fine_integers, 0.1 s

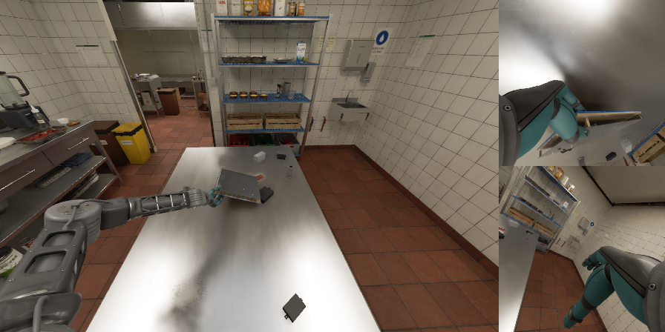R 555 -245 1106, 45 17 -88, 83 30 48, 96, tips 15 -12 123, 21 106 124, 4 106 126, -13 106 122. L 591 641 878, 95 28 -10, 11 -2 99, 14, tips 11 -24 124, 21 -50 126, 3 -55 129, -12 -57 121. Base. Head 43 35. Camera 223 60 1525, 59 56 -58, 69 -73 0
55532,-24461,110643,16040,22964,5852,9600,1500,-1214,12300,2123,10563,12423,413,10576,12555,-1259,10650,12156,59098,64143,87779,11652,14843,13878,1370,1086,-2391,12356,2137,-5043,12570,257,-5479,12886,-1242,-5708,12106,0,0,0,7587,6162

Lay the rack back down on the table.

55653,-24320,110674,16036,22962,5883,9594,1492,-1232,12324,2053,10620,12395,426,10523,12556,-1240,10628,12173,61606,62211,88230,11523,14464,13929,0,1846,-6789,10363,1731,-2143,10870,552,-3290,11606,-1151,-5258,11937,-1022,888,142,7575,6164
